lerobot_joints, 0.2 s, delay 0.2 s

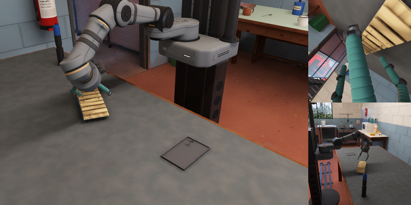R joints 5 -18 68 63 -66 119 -155, 518 -70 106, -56 -57 -60, 41 44 -80, 120. Torso joints 716. Base. Camera 1083 824 612, -62 -61 -49, -71 71 1
{"j1.pos": 4.6, "j2.pos": -18.1, "j3.pos": 67.8, "j4.pos": 63.0, "j5.pos": -65.6, "j6.pos": 119.2, "j7.pos": -155.4, "grip.pos": 94, "t1.pos": 716.3, "forward.pos": 0.0, "left.pos": 0.0, "turn_left.pos": 0.0}

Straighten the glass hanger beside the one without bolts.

{"j1.pos": 6.1, "j2.pos": -5.0, "j3.pos": 70.6, "j4.pos": 47.3, "j5.pos": -58.2, "j6.pos": 131.8, "j7.pos": -151.3, "grip.pos": 94, "t1.pos": 716.4, "forward.pos": 0.0, "left.pos": 0.0, "turn_left.pos": 0.0}
